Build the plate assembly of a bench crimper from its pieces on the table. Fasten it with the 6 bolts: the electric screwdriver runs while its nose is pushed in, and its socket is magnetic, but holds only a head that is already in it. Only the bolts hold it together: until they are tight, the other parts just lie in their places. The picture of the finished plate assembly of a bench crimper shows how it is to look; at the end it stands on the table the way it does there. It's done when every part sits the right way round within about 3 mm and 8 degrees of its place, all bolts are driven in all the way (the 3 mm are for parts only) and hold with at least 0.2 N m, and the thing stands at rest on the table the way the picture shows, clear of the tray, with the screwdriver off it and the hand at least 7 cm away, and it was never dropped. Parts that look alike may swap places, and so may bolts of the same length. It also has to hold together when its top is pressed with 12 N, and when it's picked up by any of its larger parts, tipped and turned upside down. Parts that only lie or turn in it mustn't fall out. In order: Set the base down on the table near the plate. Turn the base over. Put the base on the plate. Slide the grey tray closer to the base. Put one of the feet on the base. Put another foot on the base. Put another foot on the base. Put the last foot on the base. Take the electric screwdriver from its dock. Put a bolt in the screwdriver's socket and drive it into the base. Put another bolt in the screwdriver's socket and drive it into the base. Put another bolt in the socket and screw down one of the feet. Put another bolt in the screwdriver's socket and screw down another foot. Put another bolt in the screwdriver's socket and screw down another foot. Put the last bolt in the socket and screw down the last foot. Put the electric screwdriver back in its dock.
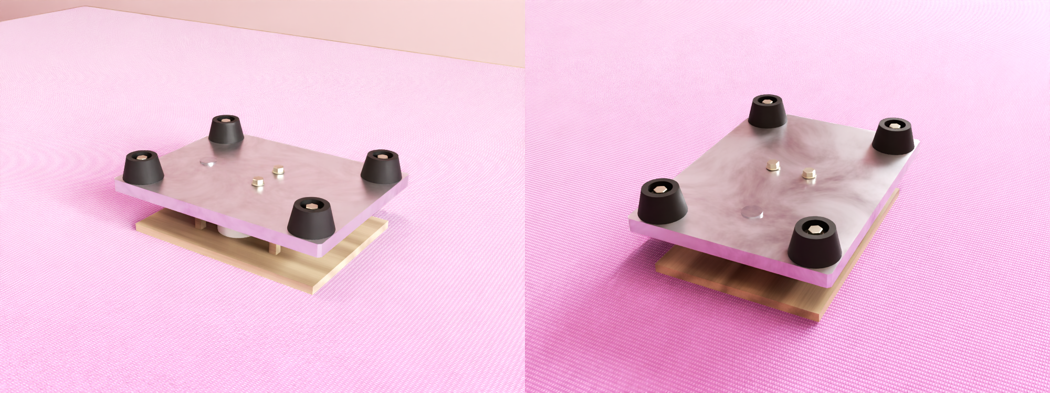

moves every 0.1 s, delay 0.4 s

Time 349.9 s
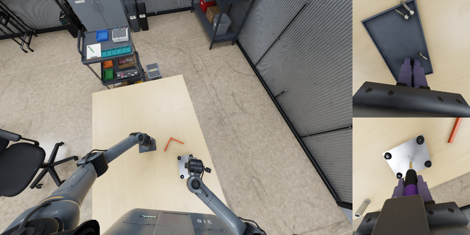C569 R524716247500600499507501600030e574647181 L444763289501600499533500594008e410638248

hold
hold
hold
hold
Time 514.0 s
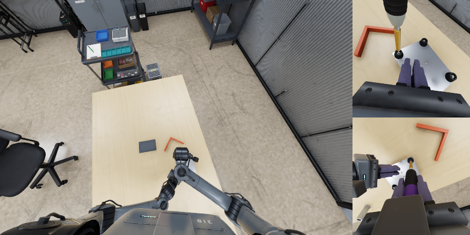C569 R506710261500600499507501600029e566651204 L509741248538564566586501450009e424649198

R500497500
R500500500
R500502501
R500503500
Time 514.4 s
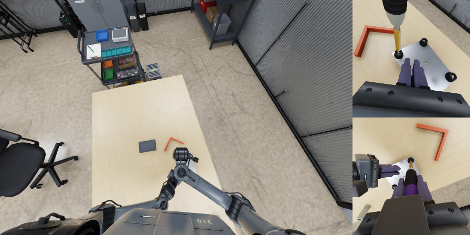C569 R506709260500600500507500600029e567651205 L510741248538564566586501450009e424649198

R500503500
hold
hold
hold
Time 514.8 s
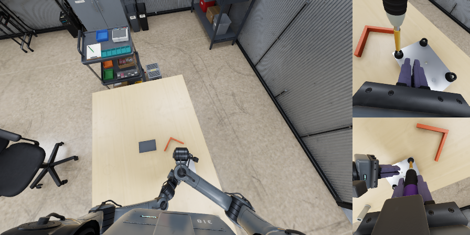C569 R506710260500600499507501600029e567651205 L509741248538564566586501450009e424649198

hold
hold
R500502500
R501504500
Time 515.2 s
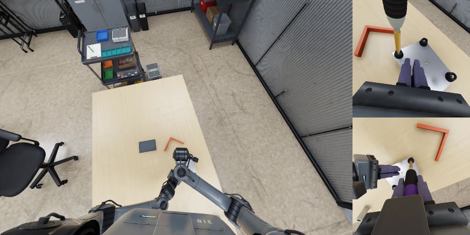C569 R506711260500600500507500600029e566651203 L509741248538564566586501450009e424649198

R501504500
R500503500
R500502500
R501502500
R501501500
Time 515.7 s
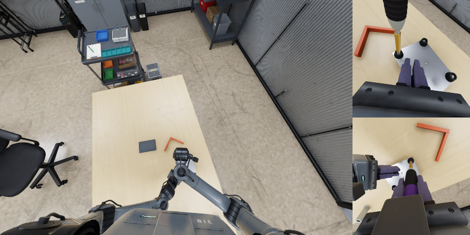C569 R506712260500600499507501600029e565651202 L509741248538564566586501450009e424649198

hold
hold
hold
hold
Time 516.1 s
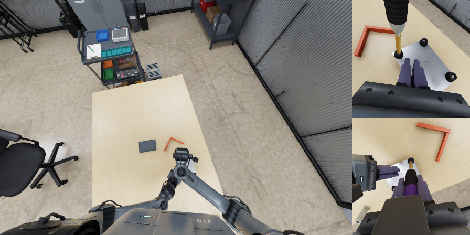C569 R506713260500600499507501600029e564651201 L509741248538564566586501450009e424649198

hold
hold
hold
hold
hold
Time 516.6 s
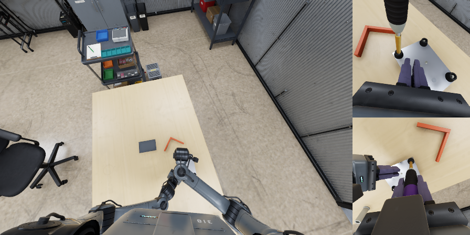C569 R506713260500600499507501600029e564651200 L509741248538564566586501450009e424649198

hold
hold
hold
hold
R501500499
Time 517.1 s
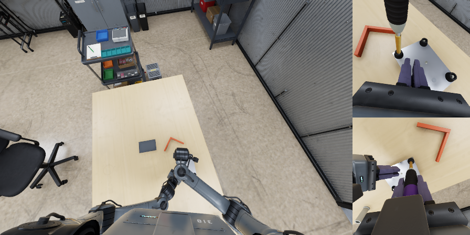C569 R506713260500600499507501600029e564651200 L509741248538564566586501450009e424649198

R502501499
R503501499
hold
R502501499
hold
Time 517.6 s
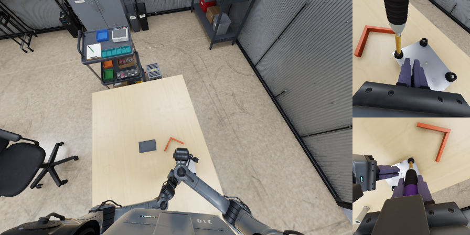C569 R506713260500600500507500600029e564651200 L509741248538564566586501450009e424649198

R500501500
R499501501
R499501501
hold
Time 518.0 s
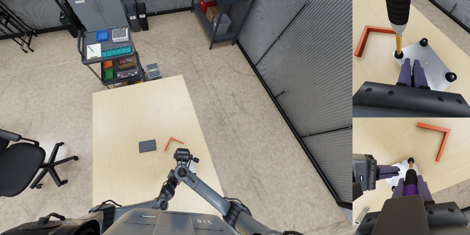C569 R507713260499600500507500600029e564651199 L509741248538564566586501450009e424649198

hold
hold
hold
hold
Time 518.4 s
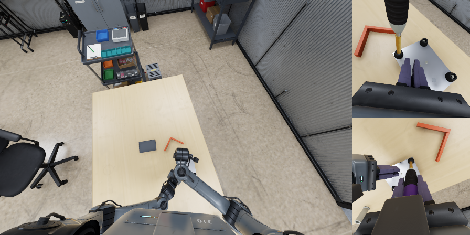C569 R506713260500600499507501600029e564651200 L509741248538564566586501450009e424649198

hold
hold
hold
hold
hold
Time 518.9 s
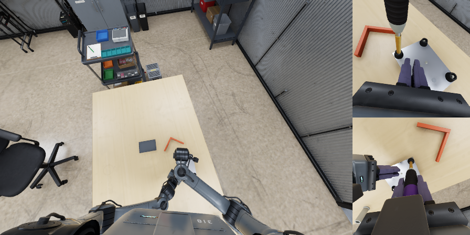C569 R506713260500600500507500600029e564651200 L509741248538564566586501450009e424649198

hold
hold
hold
hold
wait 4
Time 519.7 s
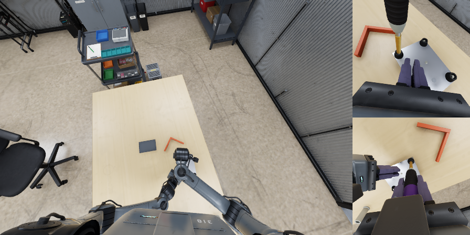C569 R506713260500600500507500600029e564651200 L509741248538564566586501450009e424649198

R501502500
R501503499
R501505499
R502506499
R502505499
R502505498
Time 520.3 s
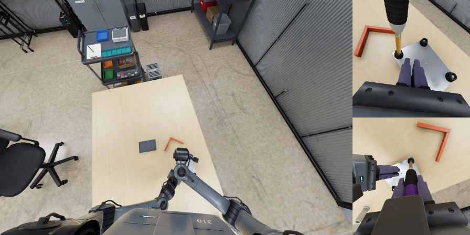C569 R506713260500600499507501600029e564651200 L509741248538564566586501450009e424649198

hold
hold
R501505499
R501505500
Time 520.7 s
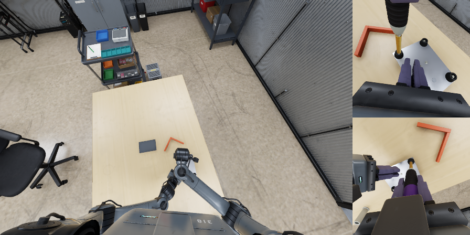C569 R507714260499600500507500600029e563651198 L509741248538564566586501450009e424649198

hold
R502505499
R502505498
hold
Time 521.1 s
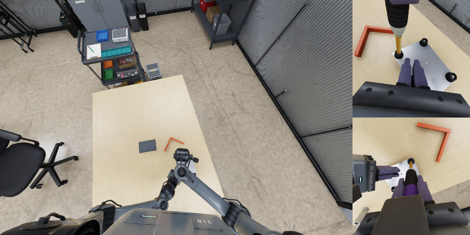C569 R507715260499600500507500600029e563651198 L509741248538564566586501450009e424649198

R502505499
R501506499
hold
hold
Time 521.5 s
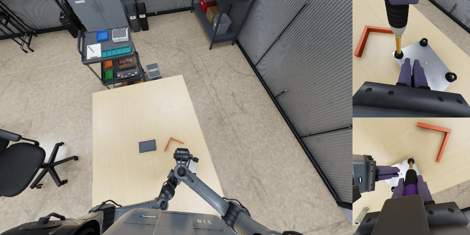C569 R507715260499600500507500600029e562651198 L509741248538564566586501450009e424649198

hold
R502506499
hold
hold
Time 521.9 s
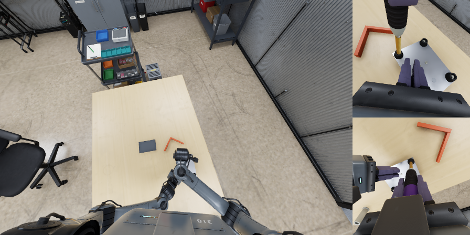C569 R506715260499600499507501600029e562651198 L509741248538564566586501450009e424649198

hold
hold
hold
R502505499
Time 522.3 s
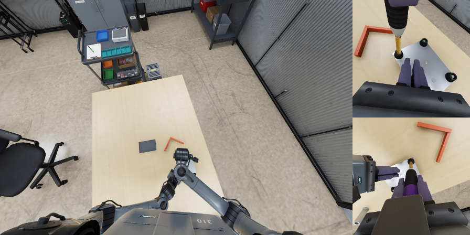C569 R507715260499600499507501600029e562651198 L509741248538564566586501450009e424649198

hold
R502505499
hold
R501505499
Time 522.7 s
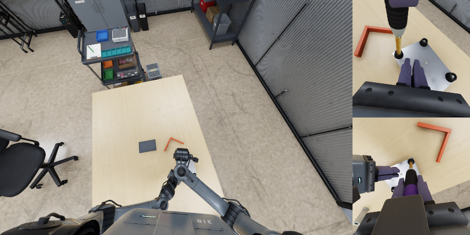C569 R507715260499600499507501600029e562651198 L509741248538564566586501450009e424649198

hold
R502505499
R502505499 L502506504
L506515510
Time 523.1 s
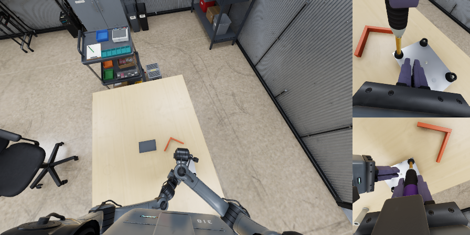C569 R507716260499600499507501600029e561651197 L509741248538564566586501450009e424649198

R502505499 L508518513
L506517510
R501505498 L503512505
L501507501
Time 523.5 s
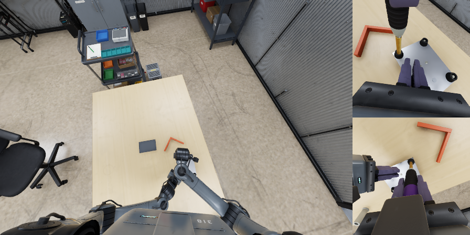C569 R507716260499600500507500600029e562651198 L510742248538564566586501450009e425649198

L500505500
L499505500
L499504500
hold
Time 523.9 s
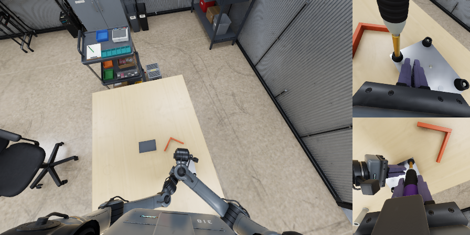C569 R507716260499600500507500600029e561651197 L512749253538564567586501450009e433651201

hold
hold
hold
hold
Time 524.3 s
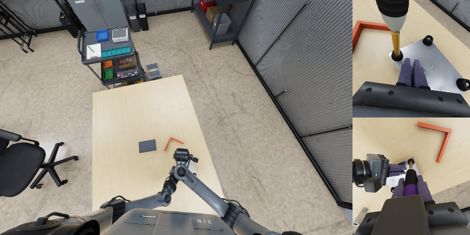C569 R507716260499600500506500600030e561651197 L512750253539564567586500450009e434651202

hold
hold
hold
hold
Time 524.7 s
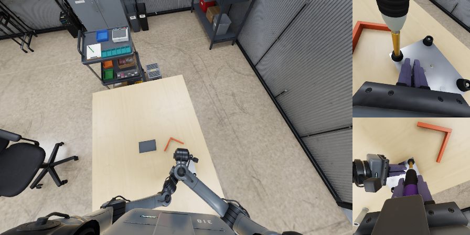C569 R507716260499600500507500600030e561651197 L512750253539564567586500450009e434651202

hold
hold
hold
hold
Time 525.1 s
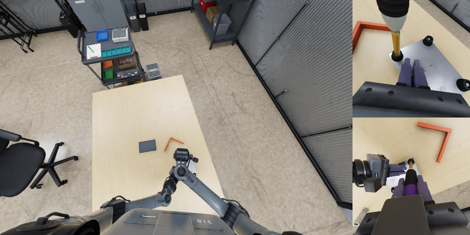C569 R507716260499600500507500600030e561651197 L512750253539564567586500450009e434651201

hold
hold
hold
hold
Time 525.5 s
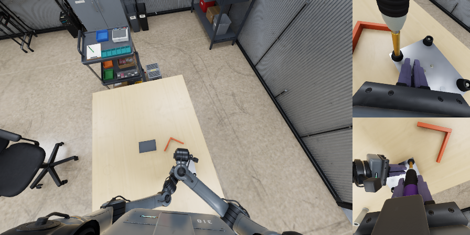C569 R507716260499600500507500600030e561651197 L512750253539564567586500450009e434651201

hold
hold
hold
hold
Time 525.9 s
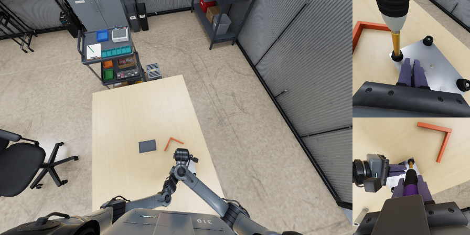C569 R507716260499600500507501600030e561651197 L512750253539564567586500450009e434651202

hold
hold
hold
hold
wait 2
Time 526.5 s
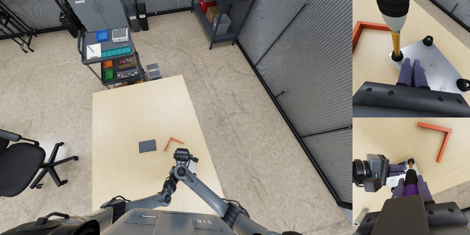C569 R507716260499600500507500600030e561651197 L512750253539564567586500450009e434651201

hold
hold
hold
hold
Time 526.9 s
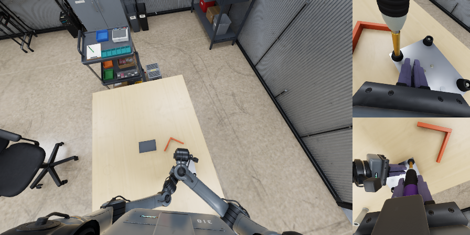C569 R507716260499600500507500600030e561651197 L512750253539564567586500450009e434651201

hold
hold
hold
hold
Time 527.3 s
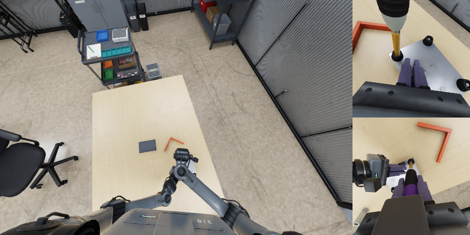C569 R507716260499600500507500600030e561651197 L512750253539564567586500450009e434651201

hold
hold
hold
hold
hold
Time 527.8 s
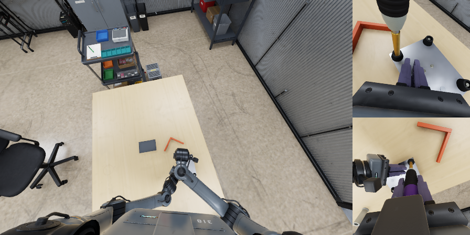C569 R507716260499600500507500600030e561651197 L512750253539564567586500450009e434651202

hold
hold
hold
hold
hold
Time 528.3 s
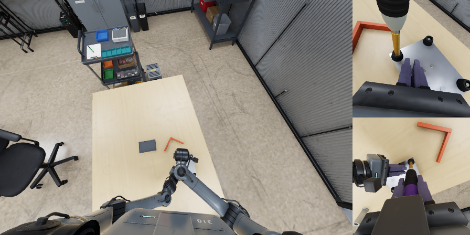C569 R507716260499600500507500600030e561651197 L512750253539564567586500450009e434651202

hold
hold
hold
hold
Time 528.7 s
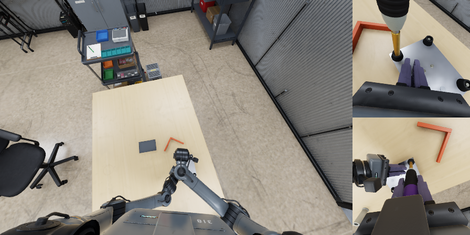C569 R507716260499600500507500600030e561651197 L512750253539564567586500450009e434651202

hold
hold
hold
hold
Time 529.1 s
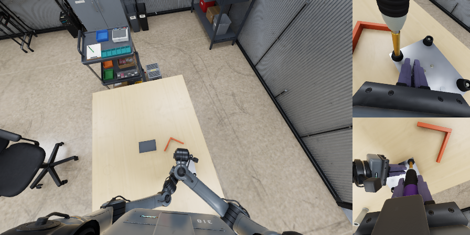C569 R507716260499600500507500600030e561651197 L512750253539564567586500450009e434651202

hold
hold
hold
hold
hold
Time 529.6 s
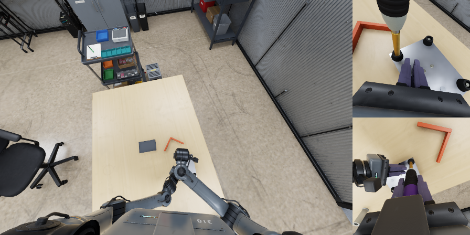C569 R507716260499600500507500600030e561651197 L512750253539564567586500450009e434651202

hold
hold
hold
hold
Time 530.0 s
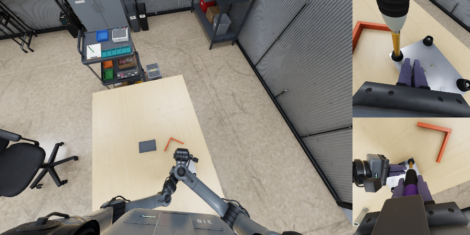C569 R507716260499600500507500600030e561651197 L512750253539564567586500450009e434651202

hold
hold
hold
hold
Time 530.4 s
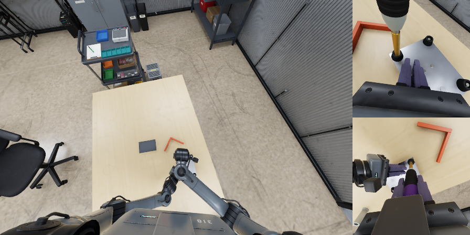C569 R507716260499600500507500600030e561651197 L512750253539564567586500450009e434651202

hold
hold
hold
hold
hold
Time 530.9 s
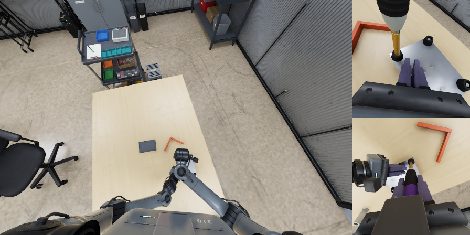C569 R507716260499600500507500600030e561651197 L512750253539564567586500450009e434651201

R501503499
R500498500
R499493501
R499488501
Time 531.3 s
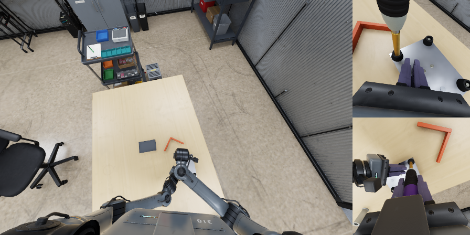C569 R507716260499600500507500600030e561651197 L512750253539564567586500450009e434651202

R499480500
R500476501e520498525
R500477500 L498498498
R500482500 L496488494
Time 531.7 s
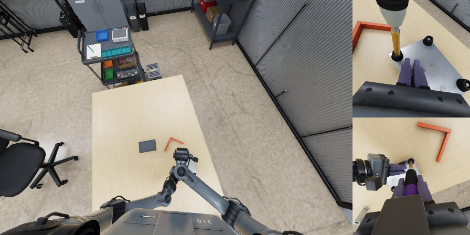C569 R506714260500600499507501600030e563651199 L512750253539564567586500450009e434651202

R500486500 L495479491
R499489500 L494478490
R499492500 L495482492
R500495500 L498491496
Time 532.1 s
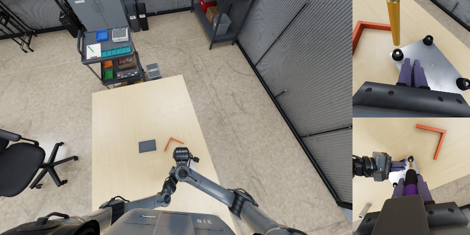C569 R506704260500600500507500600030e571650209 L511749252538564567586501450009e433651201

hold
hold
hold
hold
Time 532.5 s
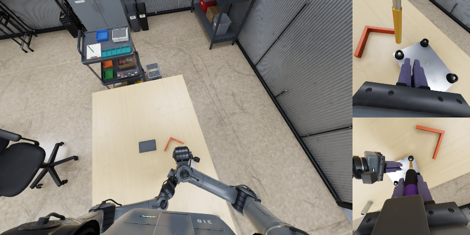C569 R506700260500600500507500600030e574649213 L509740248538564566586501450009e424649199

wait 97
L498500500499499500535
R500495500 L486501503493495497500
R499490500 L472502505486490495500
R498486501e507496515 L460503508482484493500
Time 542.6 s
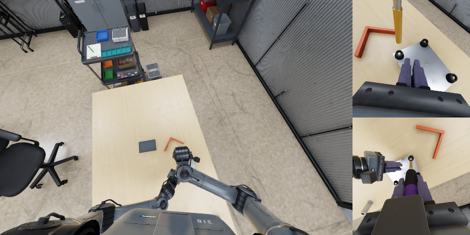C569 R506700260500600500507500600030e574649214 L509741249538564566586501450009e423649198

R500484500 L455504509479480492500
R503485495500495500500 L453503509478479493500
R505488488500489500500 L451501509478478495500
R506492483500486500500 L451501508479477496500
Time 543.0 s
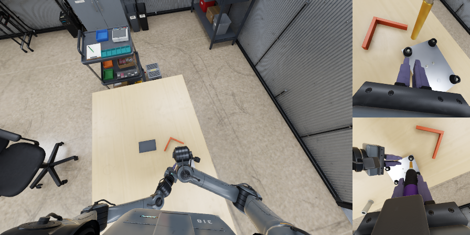C569 R506698260500600500507500600030e575649215 L501741250535571561591489460020e417648198

R506495481499484500500 L452501508480476496500
R506497480499483500500 L452502509481475498500
R507497480500483500500 L451503509481475500500
R507496481500483500500e515496497 L452503510482474501500
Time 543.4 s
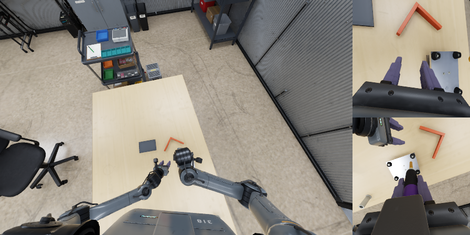C569 R508692257500600500496500600030e580647219 L479743254525586544596473499044e402643197

R506497482500484500500 L452503509483474502500
R505497485500486500500 L453502509484474503500
R504498487500489500500 L455502509485474504500
R503498490500492500500 L463501507487478504500
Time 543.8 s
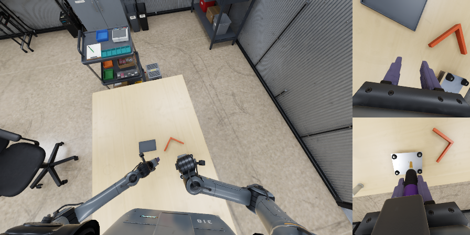C569 R511691248500600499470501596030e587646215 L457744258514596525587476543044e394638196

R502498493500494500500 L474500505491484504500
R501499496 L487500502495492503500
L496500500
L500500500500500500500
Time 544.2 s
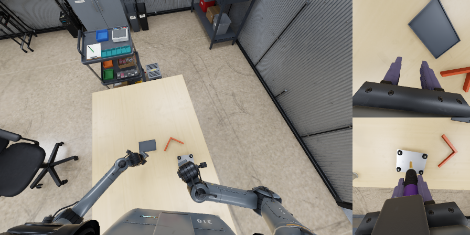C569 R513690241500600500452500588030e592644214 L436744262503600506564494577044e396639195

hold
hold
B498497497
B492491491
B484483482
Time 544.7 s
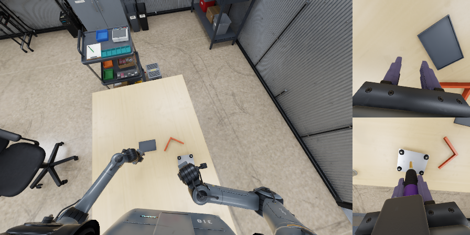C569 R513690240500600500449500586030e593644213 L431744262500600500556500583044e399641196

R502499498 B477475474
B471468466
B465463460
B460459455
